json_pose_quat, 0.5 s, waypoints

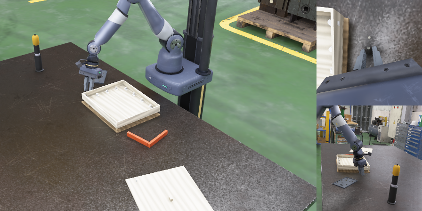R 528 -130 21, 27 10 -96, 34 -94 0, 20. Base. Camera 1514 1369 1062, -60 -59 -54, -73 68 5
{"arm": {"position": [0.528, -0.130, 0.021], "rotation": [0.025, -0.974, -0.172, -0.145], "gripper": 0.020}, "base": [0.000, 0.000, 0.000]}

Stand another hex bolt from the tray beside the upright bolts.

{"arm": {"position": [0.496, -0.163, 0.046], "rotation": [-0.065, -0.953, -0.294, -0.042]}}
